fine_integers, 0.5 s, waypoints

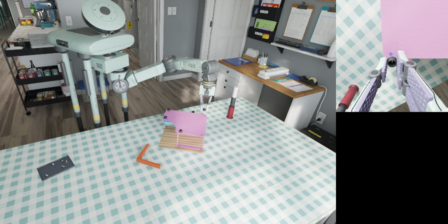R 802 112 176, 0 1 -100, -93 -37 0, 16. Base. Camera 1198 -884 777, -47 71 -52, 83 56 3
80179,11183,17616,-26019,17558,100,1603,0,0,0

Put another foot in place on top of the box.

80318,11253,16167,-25996,17567,99,934,6,21,-1
